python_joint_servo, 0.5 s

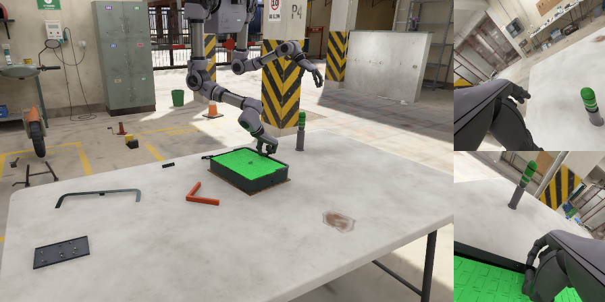R joints -6 3 83 37 -58 -63, 371 -202 66, -4 3 -100, 65 76 0, 0, tips 16 37 108, 22 55 109, 5 45 64, -12 42 57, -27 39 52. L joints -14 7 130 11 -74 -4, 400 270 320, 8 -2 -100, -98 17 -9, 96, tips 15 13 122, 26 -106 124, 5 -106 125, -16 -106 122, -40 -102 103. Torso joints 676. Base. Camera 914 -1501 641, -47 81 -37, 87 50 -1
right.servo_j([-0.102, 0.053, 1.447, 0.653, -1.017, -1.096])
right.gripper.move(0.000)
right.move_thumb(0.016, 0.037, 0.108)
right.move_index(0.022, 0.055, 0.109)
right.move_middle(0.005, 0.045, 0.064)
right.move_ring(-0.012, 0.042, 0.057)
right.move_little(-0.027, 0.039, 0.052)
left.servo_j([-0.245, 0.130, 2.277, 0.200, -1.297, -0.074])
left.gripper.move(0.096)
left.move_thumb(0.015, 0.013, 0.122)
left.move_index(0.026, -0.106, 0.124)
left.move_middle(0.005, -0.106, 0.125)
left.move_ring(-0.016, -0.106, 0.122)
left.move_little(-0.040, -0.102, 0.103)
torso.move(0.676)
base.move(0.000, 0.000, 0.000)

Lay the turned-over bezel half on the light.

right.servo_j([-0.100, 0.053, 1.440, 0.655, -1.013, -1.101])
right.move_thumb(0.016, 0.041, 0.106)
right.move_index(0.022, 0.052, 0.106)
right.move_little(-0.027, 0.038, 0.053)
left.servo_j([-0.247, 0.129, 2.273, 0.200, -1.292, -0.075])
left.move_little(-0.039, -0.102, 0.104)
